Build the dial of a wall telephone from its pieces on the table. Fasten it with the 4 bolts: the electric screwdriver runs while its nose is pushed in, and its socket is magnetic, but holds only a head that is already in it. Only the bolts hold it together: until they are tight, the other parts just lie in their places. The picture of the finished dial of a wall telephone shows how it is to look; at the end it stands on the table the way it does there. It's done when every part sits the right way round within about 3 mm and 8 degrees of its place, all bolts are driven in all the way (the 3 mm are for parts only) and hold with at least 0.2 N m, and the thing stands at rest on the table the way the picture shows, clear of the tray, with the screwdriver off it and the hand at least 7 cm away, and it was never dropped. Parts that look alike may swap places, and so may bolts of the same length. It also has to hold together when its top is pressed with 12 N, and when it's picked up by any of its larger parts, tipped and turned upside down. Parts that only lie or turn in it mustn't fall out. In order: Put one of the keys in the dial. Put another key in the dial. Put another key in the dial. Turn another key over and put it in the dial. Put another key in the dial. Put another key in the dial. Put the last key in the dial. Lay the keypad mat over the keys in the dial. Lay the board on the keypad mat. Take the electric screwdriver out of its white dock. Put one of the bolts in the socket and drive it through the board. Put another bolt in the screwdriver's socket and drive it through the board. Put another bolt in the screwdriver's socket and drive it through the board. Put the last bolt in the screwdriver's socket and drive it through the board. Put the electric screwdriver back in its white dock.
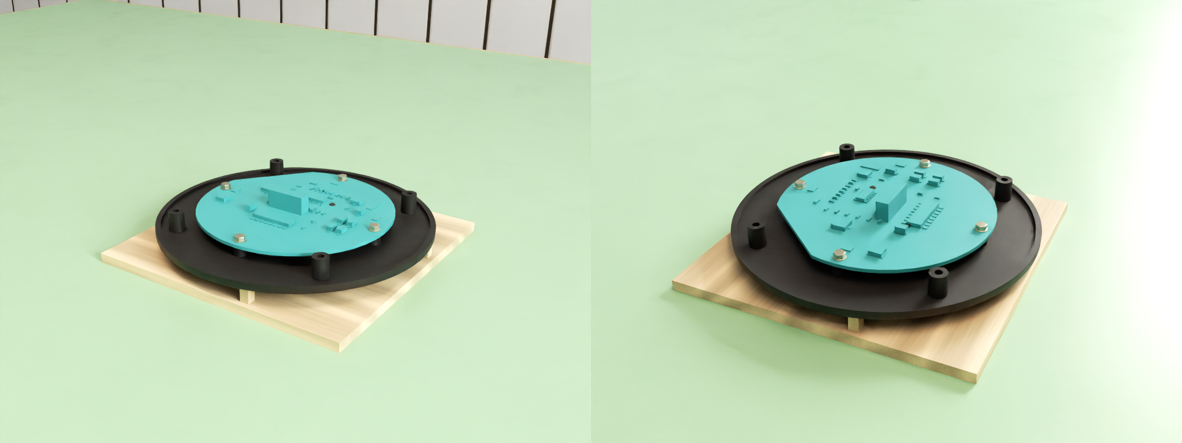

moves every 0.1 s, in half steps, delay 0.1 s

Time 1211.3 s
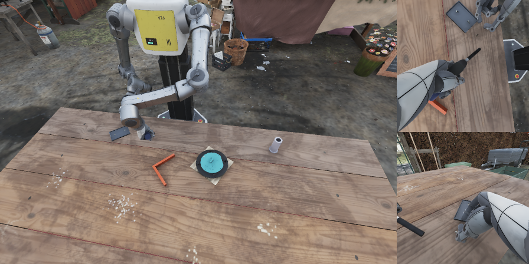C551 R393704440528581448413499451003t517537622i519565624m507547580r489543572e362687554 L440691409568563537565425509000t525420622i525416602m506446585r487458580e501625432

R489486506520474517500 L559490499
R489488506518474519500e453490456 L540494500
R489490506518474519500 L520496502
R489494506517476517500 L507496501
R493498505511482512500
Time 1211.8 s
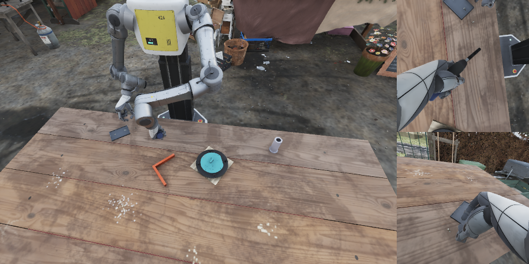C551 R390701443523593472429497430003t517537622i519565624m507547580r489543572e350683544 L457689409568563538565424508000t525420622i525416602m506446585r487458580e514624432

R495504506506488508500
hold
hold
hold
hold
hold
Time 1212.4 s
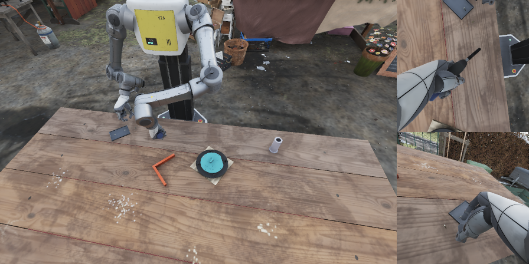C551 R389701444519596480436497423003t517537622i519565624m507547580r489543572e346682542 L457689409568562538565424508000t525420622i525416602m506446585r487458580e514623432

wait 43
R504504498
R512514495498504499500
R518524492498510496500
R519526490494520492500
R519524490492526488500e546516506
R517520493491528486500
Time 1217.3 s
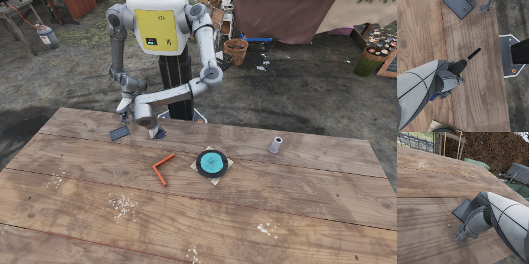C551 R392706442521595476430498428003t517537622i519565624m507547580r489543572e352684542 L457689409568562538565424508000t525420622i525416602m506446585r487458580e514623432

R514518496489530488500
R511516496488530489500
R508514497488530489500
R507516498488530489500e542508513
R506516500488526489500
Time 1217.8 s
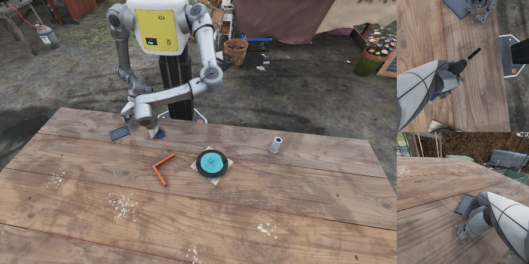C551 R395710440523590463415500447003t517537622i519565624m507547580r489543572e365687546 L457689409568562538565424508000t525420622i525416602m506446585r487458580e514623432

R507518501490518494500
R504518501494512498500
R502512501
R499506502
hold
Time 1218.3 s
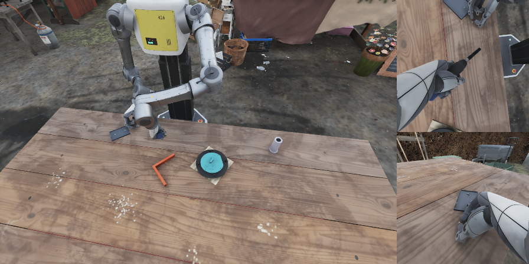C551 R396715439521585452407502463003t517537622i519565623m507547580r489543572e371688549 L457689409568562538565424508000t525420622i525416602m506446585r487458580e514623432

hold
hold
hold
Ri499501501
hold
hold
hold
hold
hold
Ri499502502
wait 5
Ri499503501
hold
hold
Ri499502501
Rt500504500i500497501
Ri501496500
Rt501505500
Rt501505500i501495500
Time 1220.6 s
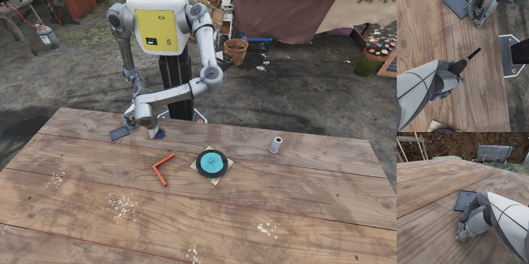C551 R396715439521585452407502463000t518540622i519562624m507547580r489543572e371688549 L457689409568562538565424508000t525420622i525416602m506446585r487458580e514623432

Ri500496500
Rt501504500i500496500
Rt500501500i499500500
Rt500503499i500497499m500500499r500500499
Rt501505498i501495498m500500496r500500497
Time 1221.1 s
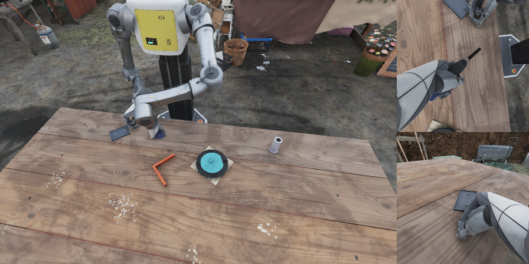C551 R396715439521585452407502463000t518544622i519558624m507547580r489543572e371688549 L457689409568562538565424508000t525420622i525416602m506446585r487458580e514623432

Ri501495498
Rt501505498i501496498m500500496r500500497
Rt500505498m500500497r500500497
Rt500505498m500500497r500500497
Rt500505498m500500497r500500497
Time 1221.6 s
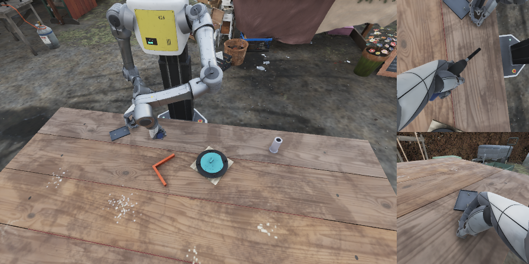C551 R396715439521585452407502463000t519545622i520556623m507547575r489543567e371688549 L457689409568562538565424508000t525420622i525416602m506446585r487458580e514623432

Rm500500497r500501497
Rm500500497r500501497
Rm500500497r500501497
Ri500497499m500501497
Rr500501498
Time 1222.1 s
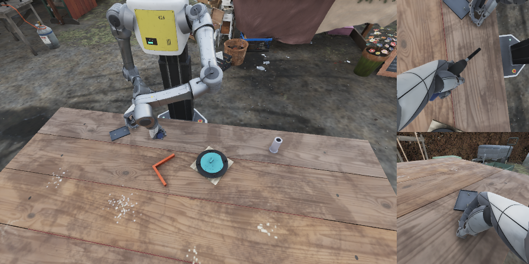C551 R396715439521585452407502463000t519545622i520556622m507547570r489544562e371688549 L457689409568562538565424508000t525420622i525416602m506446585r487458580e514623432

Rm500501499
Rm500501499r500502499
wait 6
R502496501
R502490501
R502482501e492500488
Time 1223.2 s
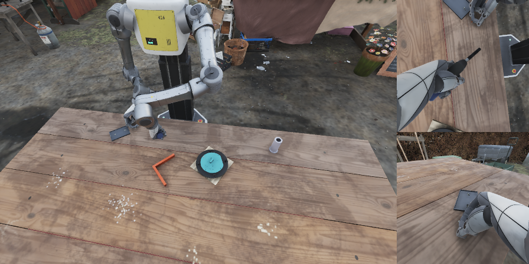C551 R396715439521586453407502463000t519545622i520556623m507549567r489547560e371688549 L457689409568562538565424508000t525420622i525416602m506446585r487458580e514623432

R502478501t501506498e483500483
R500480503
R499482502
R499486502
hold
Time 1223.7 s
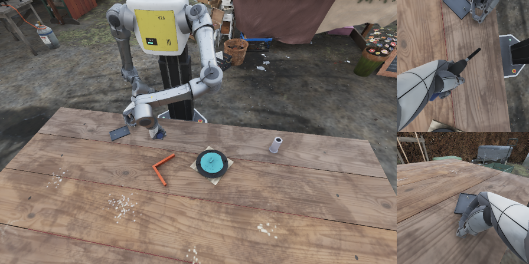C551 R396710439521585453407502463000t519545622i520556623m507549567r489547560e369688547 L457689409568562538565424508000t525420622i525416602m506446585r487458580e514623432

R502498501
hold
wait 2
Rt501505497
hold
hold
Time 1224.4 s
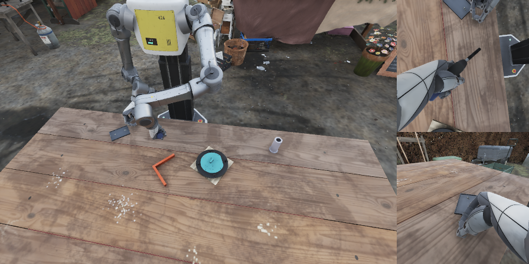C551 R396710438521585453407502463000t519545622i520556623m507549567r489547560e370688547 L457689409568562538565424508000t525420622i525416602m506446585r487458580e514623432

hold
hold
hold
hold
hold
hold
hold
hold
Ri500498499
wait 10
Rt501506497
hold
hold
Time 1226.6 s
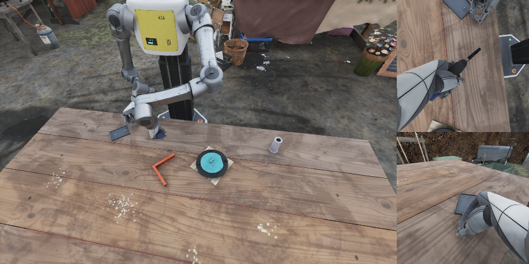C551 R396710438521585453407502463000t519545622i520556623m507549567r489547560e370688547 L457689409568562538565424508000t525420622i525416602m506446585r487458580e514623432

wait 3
R500498503498500499500 L499494502
R500500503494500498500 L492480503
R500502506487502497500i500498500 L480466504
R502506507478504494500e486496528 L451472505502500501500
R502512507473504492500 L421490505503500503500
R500518506475502492500i501497499 L405518505503500503500
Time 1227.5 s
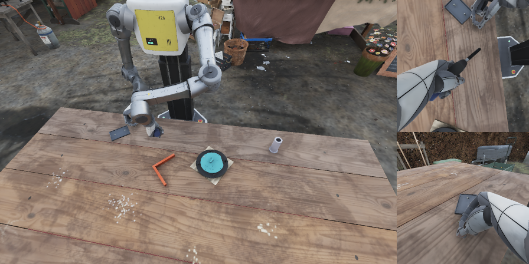C551 R397710439522580445407502464000t519545622i519557623m507549567r489547560e368688551 L452684409568563538565424508000t525420622i525416602m506446585r487458580e510622431

R502518504481500494500t500504499i501494497 L407540503
R502510504490500496500t500504499 L417560504500500503500
R500502503t500504499 L429568505502500504500
L455564506
L479552503
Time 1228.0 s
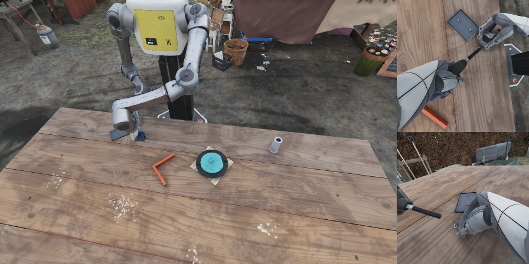C551 R397714439525571434406501465000t519547622i520556623m507549567r489547560e366687557 L429696410567562541566425505000t525420622i525416602m506446585r487458580e484627434

L496528502
hold
hold
L502498501
hold
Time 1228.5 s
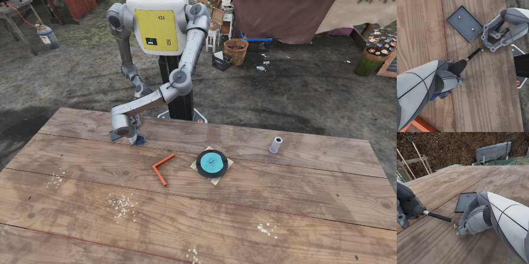C551 R397714439525571434406501465000t519547622i520556623m507549567r489547560e366687557 L426703410567562540566425505000t525420622i525416602m506446585r487458580e478630437

L502498501
L502498501499500502500
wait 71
L503496503
R500486503t500502499i501497498m500500502r500499501 L506486502
R498468506502498501500t499497500i500503500m500499505r500498505 L510472501
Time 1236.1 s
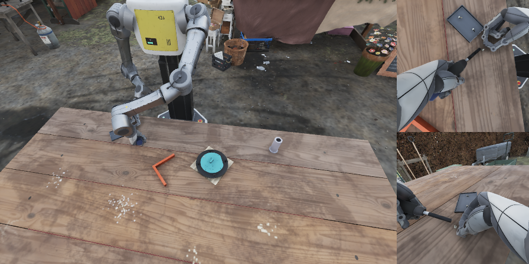C551 R397714439525571434406501465000t519547622i520556623m507549567r489547560e366687557 L426703410567562540566425506000t525420622i525416602m506446585r487458580e479630437

R493460508507492504500t498491500i499508500m500500507r500497508 L528458501e539480483
R486460507516482509500t498491501i498508501m500499507r500499506 L552452501
R486466504519476512500i499506501r500499506e453494469 L574456498
R488472505521474516500m499500502 L584466499
R489476506521474516500i500501500m499500502 L586474499
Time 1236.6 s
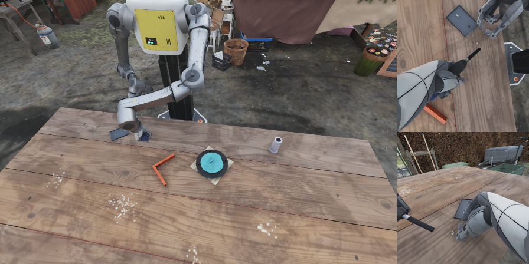C551 R394705440528578444411500455002t518538622i519564624m507547576r489544569e360686554 L436694410567563539566426506000t525420622i525416602m506446585r487458580e493626433

R489478506521474516500t500499500m500500502 L585480500
R490484505520474517500m500500502 L572486502
R490486505518474519500m500500502e455484455 L554490502e545490500
R489488504518474519500m500500502 L533494502
R487490502517476517500
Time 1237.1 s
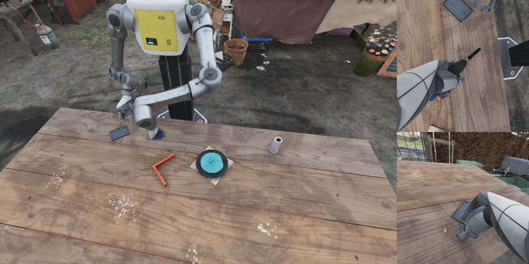C551 R391701443525591468426497433004t517536622i519565624m507547579r489543571e349683545 L456690409567563540566426506000t525420622i525416602m506446585r487458580e512625433

R490496505514480515500
R493504508509486511500m500500501
R496504505505492507500
hold
hold
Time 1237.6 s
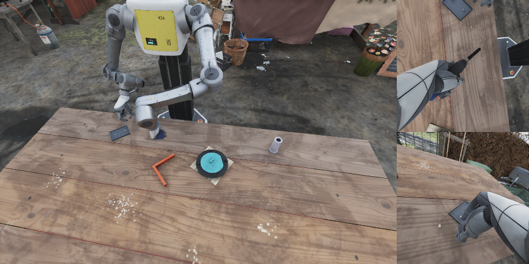C551 R389701444519596480436496423004t517536622i519565624m507547580r489543571e342680539 L457690409567563540566425506000t525420622i525416602m506446585r487458580e514624433

hold
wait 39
R503498500502498501500t500499500i500501500
R508498497503494505500
R514498493505488510500
R518500489509482514500
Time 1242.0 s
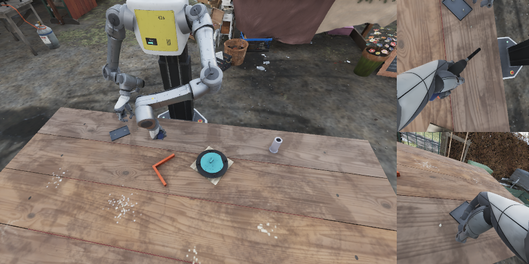C551 R389701443518597481437496422005t517536622i519566624m507547580r489543571e342680538 L457690409567562540566425506000t525420622i525416602m506446585r487458580e514624433

R519506487514478518500
R520508486513476522500
R521508489511476523500e496486441
R522508490511474523500
R522508490511474523500
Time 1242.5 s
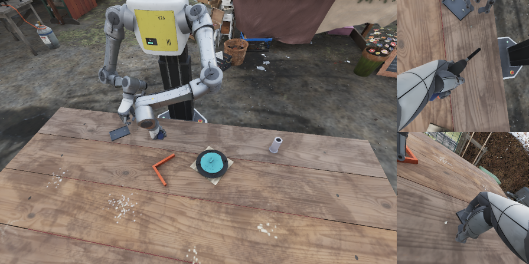C551 R394704440501600494456495410005t517536622i519566624m507547580r489543571e342678525 L457690409567562540566425506000t525420622i525416602m506446585r487458580e514624433

R519510490510474525500
R519512490509474524500
R518514492507476522500
R517516493506480521500
R514518496502484515500
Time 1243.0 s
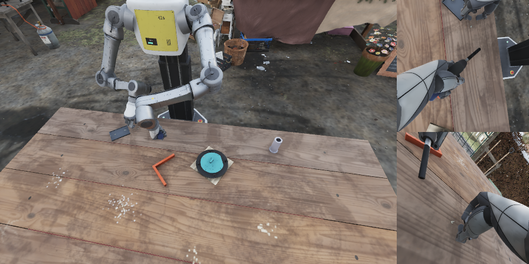C551 R398707437480598500479496402005t517536622i519566624m507547580r489543571e343675513 L457690409567563540566425506000t525420622i525416602m506446585r487458580e514624433

R511520496501490508500
R506522500500496503500e501496493
R503520500
R499516502
R500510503
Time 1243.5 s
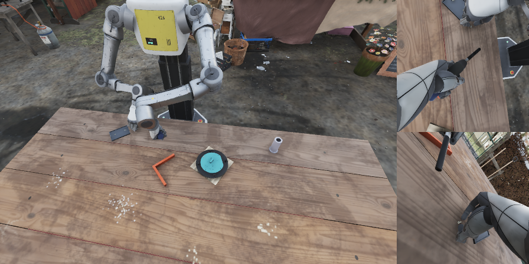C551 R400713436474596500485496401005t517536622i519566624m507547580r489543571e344674510 L457690409567563540566425506000t525420622i525416602m506446585r487458580e514624433

hold
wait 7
Rt500503500i500497500
Rt501505500i500495500
Rt501505500i500494500
Rt501505500i501494500
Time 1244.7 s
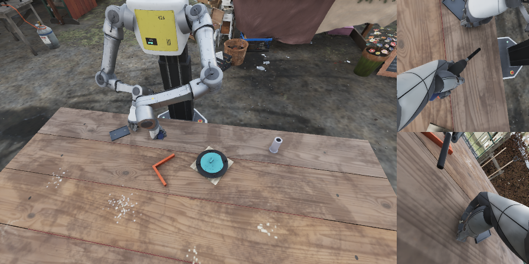C551 R400714436474597500485496401000t518539623i519563624m507547580r489543571e344674511 L457690409567563540566425506000t525420622i525416602m506446585r487458580e514624433

Rt501505500i501494500
Rt501505500i501494499
Rt500502499i500497498m500500499
Rt500503498i500496497m500500497r500500497
Rt500503498m500500496
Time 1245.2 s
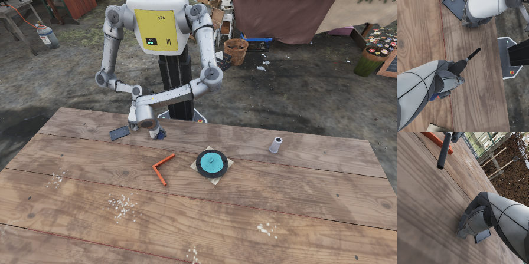C551 R400714436474597500485496401000t518543623i519558624m507547580r489543571e344674511 L457690409567563540566425506000t525420622i525416602m506446585r487458580e514624433

Rt501505498i501495498r500500497
Rm500500497r500500497
Rm500500497r500500497
Rm500500497r500501497
Rt500505499m500500497
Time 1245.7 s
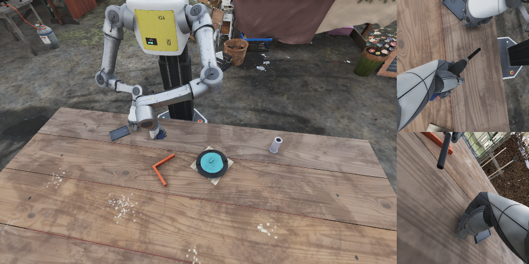C551 R400714436474597500485496401000t518543622i520557624m507547574r489543566e344674511 L457690409567563540566425506000t525420622i525416602m506446585r487458580e514624433

hold
Rr500501499
hold
Rt500503499
Rt500503499
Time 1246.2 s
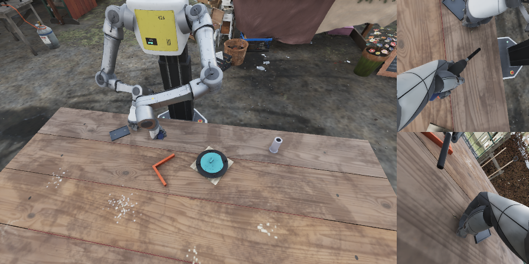C551 R400714436474597500485496401000t519546622i520556623m507547572r489545564e344674511 L457690409567563540566425506000t525420622i525416602m506446585r487458580e514624433

R499496502500500497500t500503499
R499494502498500493500
R500492503498500485500
R500492503497500479500
R497492503497500473500
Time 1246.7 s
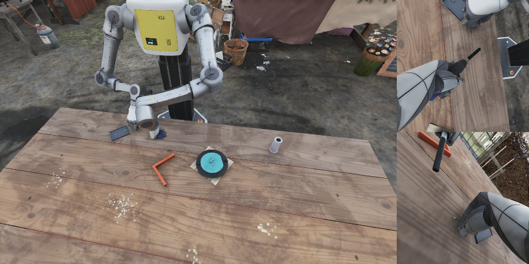C551 R400713436482598499485496401000t519546622i520556623m507547572r489545564e342674513 L457690409567563540566425506000t525420622i525416602m506446585r487458580e514624433

R499494504495500469500
R497496503495500469500
R499498504494500471500e471494533
R499498504495500469500
R499498502494500468500
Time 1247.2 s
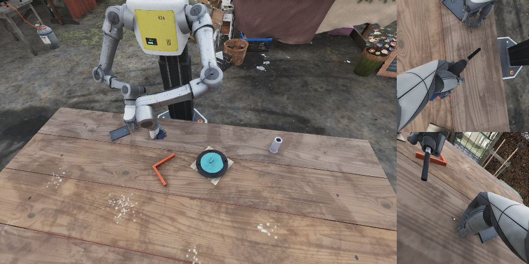C551 R400713437508600495484497401000t519546622i520556623m507547572r489545564e335673522 L457690409567563540566425506000t525420622i525416602m506446585r487458580e514624433

R497500503494502468500
R499500504495500469500
R499500504495500469500
R500502503494500471500
R500504503494500471500e488494535
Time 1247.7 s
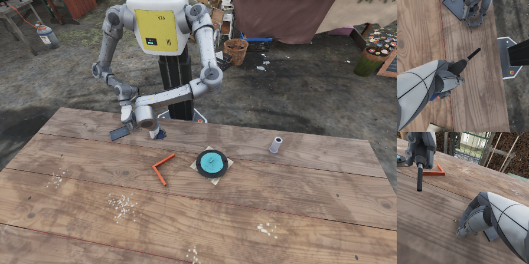C551 R401712437536593491483497402000t519546622i520556623m507547572r489545564e330672532 L457690409567563540566425506000t525420622i525416602m506446585r487458580e514624433

R500504503494500468500
R499502504494502468500
R499504504495502469500
R500506503494500471500 L502496501
R500508503494500471500
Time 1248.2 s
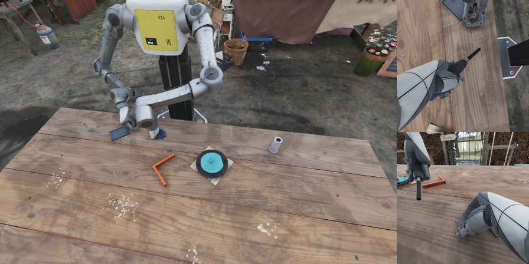C551 R402713437560579487482498402000t519546622i520556623m507547572r489545564e328671542 L457690409567562540566425506000t525420622i525416602m506446585r487458580e514624433

R500508503496500475500
R499506504496502480500
R499504504496502489500
hold
R499504502501500498500
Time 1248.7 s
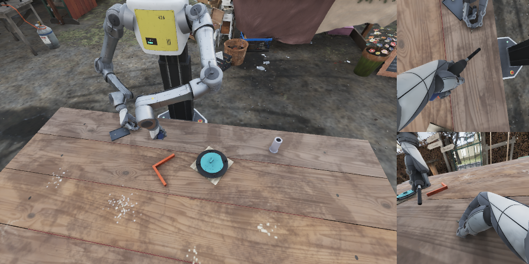C551 R402714437572567484481497402000t519546622i520556623m507547572r489545563e329672547 L457690409567563540566425506000t525420622i525416602m506446585r487458580e514624433

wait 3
R499504502
hold
hold
Rt500501499i500499499m500500501r500500501
Rt499496500i499504500m500499503r500498503
Rt499491501i499509501m500500506r500499507
Rt499491501i499509501
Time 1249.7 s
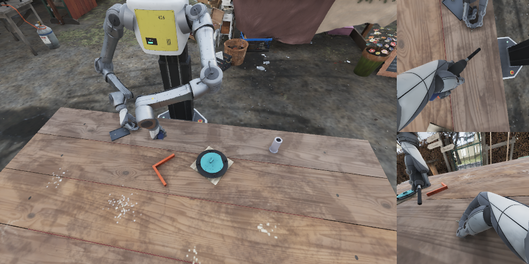C551 R402714437572567484481497402000t519545621i520556623m507547573r489544564e329672547 L457690409567563540566425506000t525420622i525416602m506446585r487458580e514624433

Rm499501504r500501506
Rr500501506
Rm500500502r500502506
Rt500499500r501501504
R497496497r500502504
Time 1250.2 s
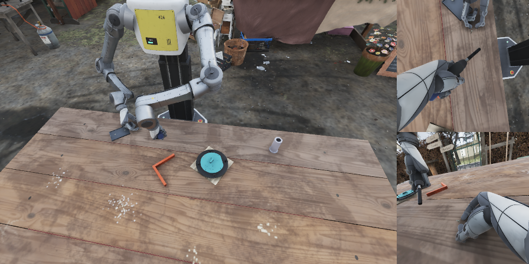C551 R402714438572567483480497402004t517536622i519565624m507547579r489542570e329672547 L457690409567563540566425506000t525420622i525416602m506446585r487458580e514624433

R497484497r500503504
R497482497
Rr500502502
Rr500501501
Rr500499498
